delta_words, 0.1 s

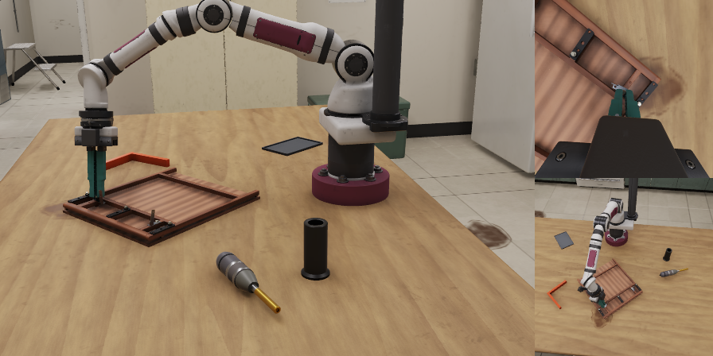R -372 458 1261, -4 97 -23, -99 -1 13, 5. Camera 1254, -1 33 95, 100 2 0

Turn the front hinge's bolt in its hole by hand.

R right 2 down 11 near 3 ccw 1 close 5
